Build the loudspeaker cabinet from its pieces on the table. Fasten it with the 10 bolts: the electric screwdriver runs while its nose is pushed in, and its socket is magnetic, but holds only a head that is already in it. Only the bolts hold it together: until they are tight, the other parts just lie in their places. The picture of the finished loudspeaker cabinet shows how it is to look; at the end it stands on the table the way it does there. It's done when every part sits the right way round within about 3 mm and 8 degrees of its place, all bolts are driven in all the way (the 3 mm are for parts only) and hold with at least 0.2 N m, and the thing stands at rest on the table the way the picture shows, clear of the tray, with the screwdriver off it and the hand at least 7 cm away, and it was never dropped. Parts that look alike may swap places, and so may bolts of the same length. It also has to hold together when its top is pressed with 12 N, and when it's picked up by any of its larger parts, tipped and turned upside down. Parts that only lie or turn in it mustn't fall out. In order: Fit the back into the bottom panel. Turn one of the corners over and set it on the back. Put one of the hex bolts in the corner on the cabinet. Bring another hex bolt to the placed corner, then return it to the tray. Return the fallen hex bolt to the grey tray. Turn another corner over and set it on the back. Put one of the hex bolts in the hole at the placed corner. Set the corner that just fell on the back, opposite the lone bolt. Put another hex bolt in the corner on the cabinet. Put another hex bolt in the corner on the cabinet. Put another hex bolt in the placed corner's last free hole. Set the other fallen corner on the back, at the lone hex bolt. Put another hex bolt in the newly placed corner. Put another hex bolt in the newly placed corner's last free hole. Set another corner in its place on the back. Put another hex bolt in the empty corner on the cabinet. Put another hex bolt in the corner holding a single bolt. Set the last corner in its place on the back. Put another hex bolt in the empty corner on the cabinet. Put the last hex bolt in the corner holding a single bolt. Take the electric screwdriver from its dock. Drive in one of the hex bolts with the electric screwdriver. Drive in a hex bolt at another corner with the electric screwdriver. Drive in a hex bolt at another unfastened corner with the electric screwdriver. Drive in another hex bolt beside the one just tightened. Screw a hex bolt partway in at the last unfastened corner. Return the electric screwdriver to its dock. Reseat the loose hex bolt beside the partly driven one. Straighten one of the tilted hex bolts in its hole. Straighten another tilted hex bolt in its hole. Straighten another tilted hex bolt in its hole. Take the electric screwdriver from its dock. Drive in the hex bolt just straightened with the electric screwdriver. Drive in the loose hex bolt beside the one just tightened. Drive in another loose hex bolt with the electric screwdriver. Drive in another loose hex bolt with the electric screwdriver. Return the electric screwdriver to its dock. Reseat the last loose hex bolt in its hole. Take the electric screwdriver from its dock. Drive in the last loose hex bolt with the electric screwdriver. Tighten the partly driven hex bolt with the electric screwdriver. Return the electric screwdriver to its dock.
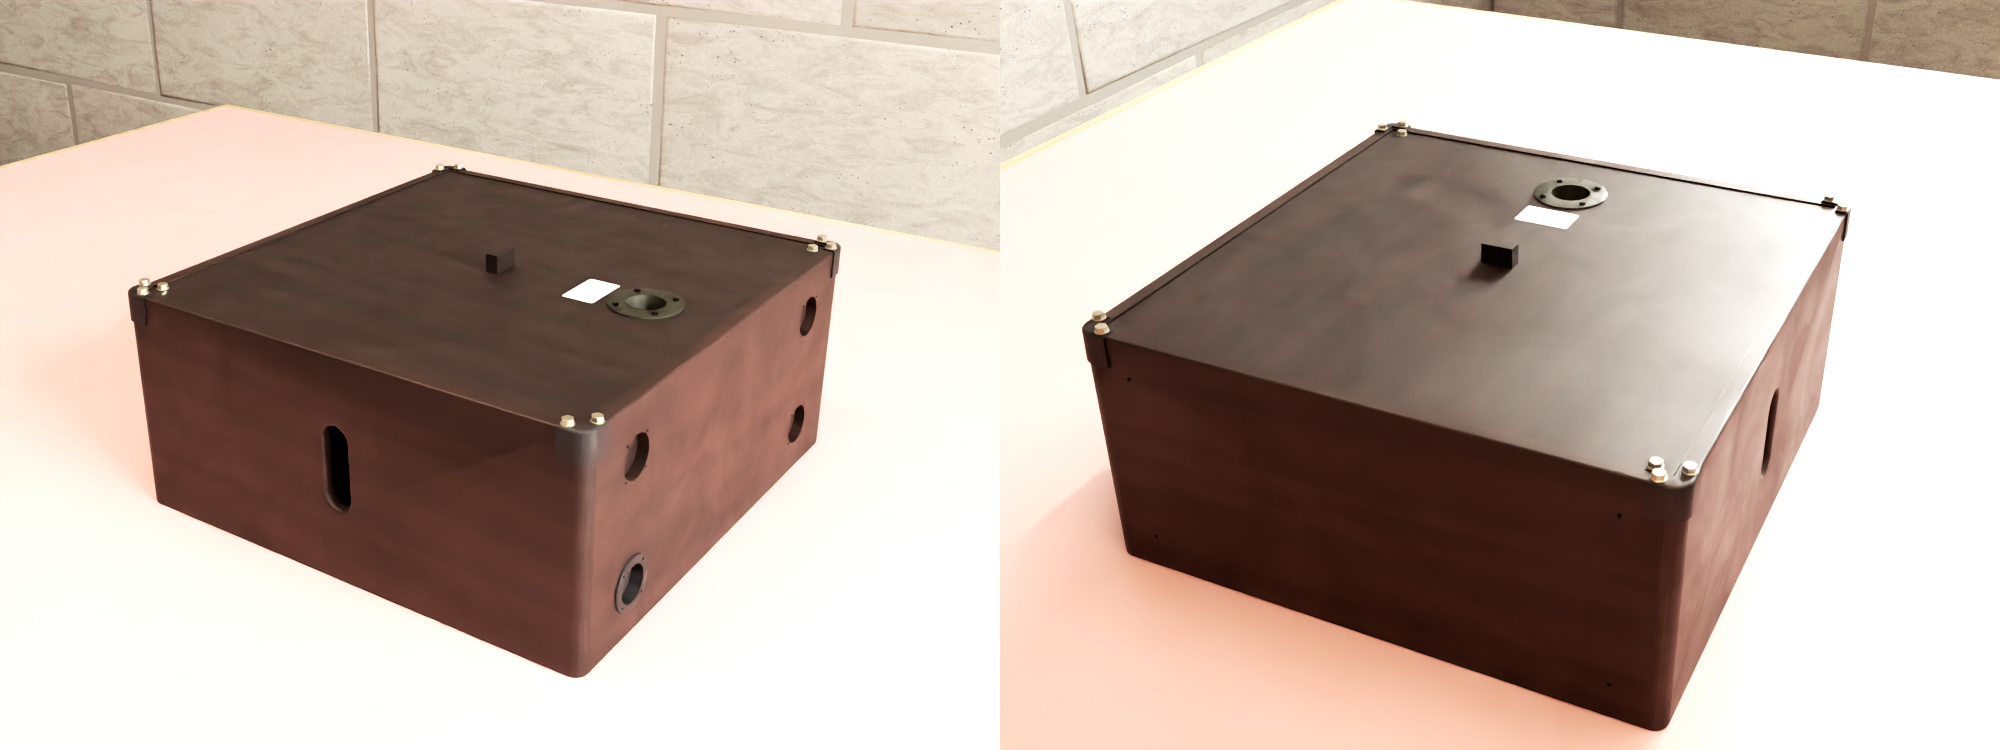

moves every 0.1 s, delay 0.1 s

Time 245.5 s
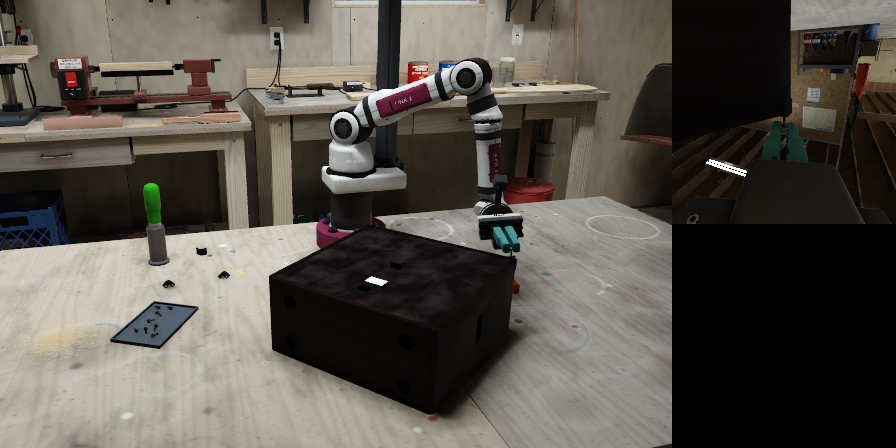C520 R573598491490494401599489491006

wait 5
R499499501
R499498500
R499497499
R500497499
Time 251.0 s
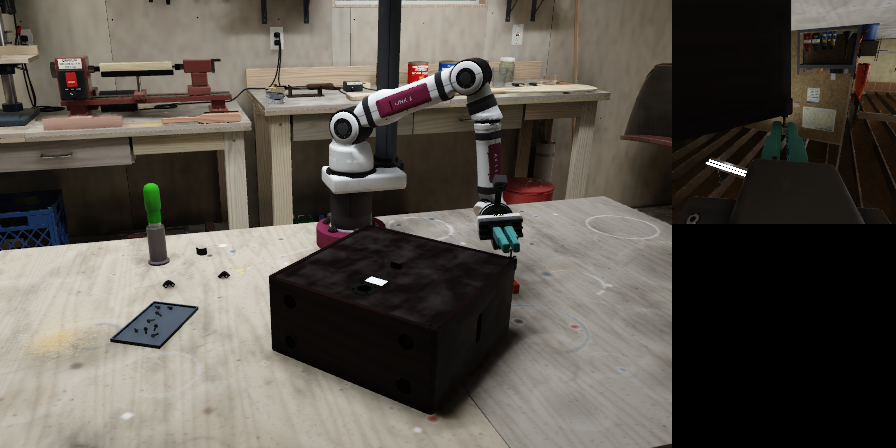C520 R573598491490494401599489491006

R499504500
R499505500
R500500500500500500500
R500500500501500501500
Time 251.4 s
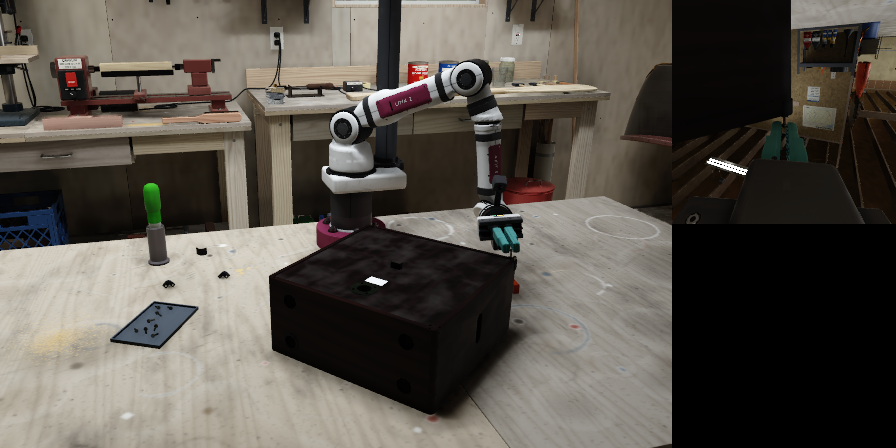C520 R572598491490493401599489491006

hold
hold
hold
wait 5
R500500500501500500500
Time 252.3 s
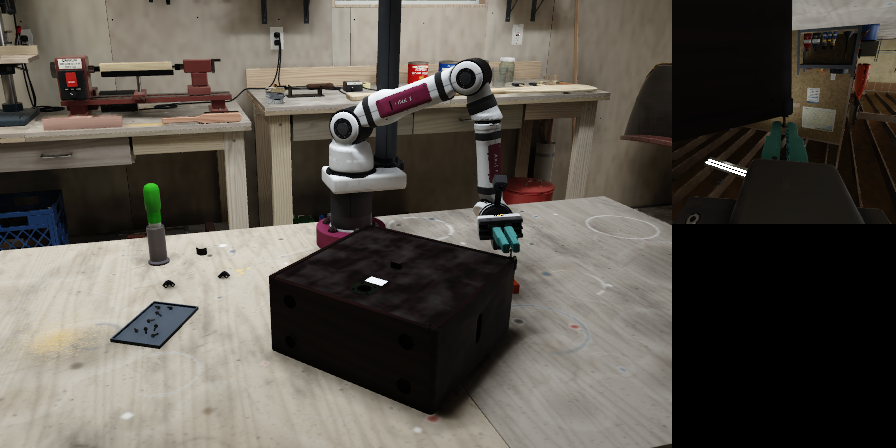C520 R572598491490494401599490491006

R500499500
hold
hold
hold
hold
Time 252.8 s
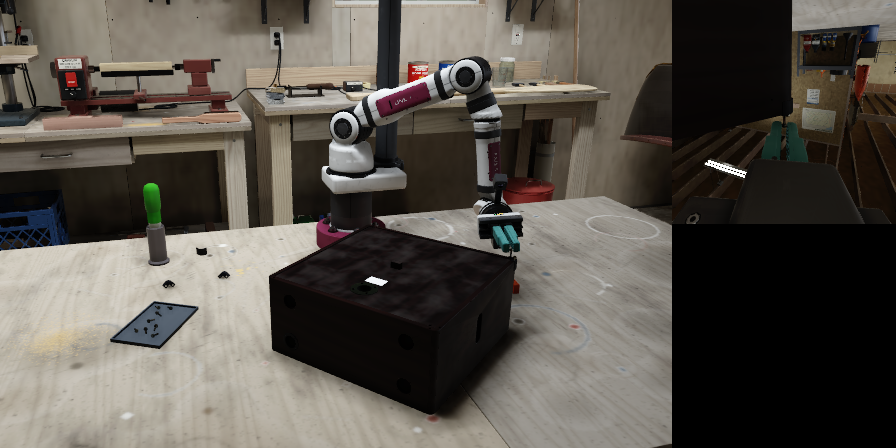C520 R573598491490495401599490491006

R500501500
hold
R500501500
hold
R500502500
R500503500
